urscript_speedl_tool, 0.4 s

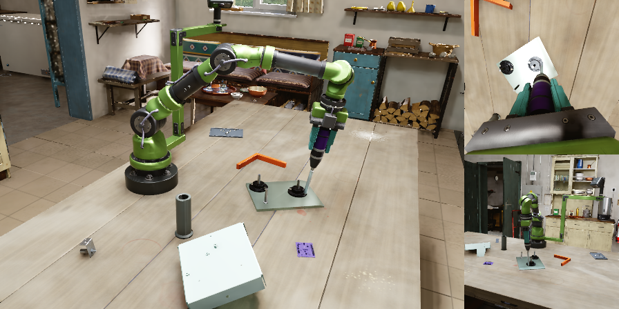R 270 416 1008, -11 99 9, 98 12 -14, 37. Camera 1361, 2 41 91, 100 -4 0

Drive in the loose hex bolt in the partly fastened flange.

speedl(in_tool([0.009, -0.017, 0.003, -0.06, -0.05, -0.01]), a=5)
rq_move(181)
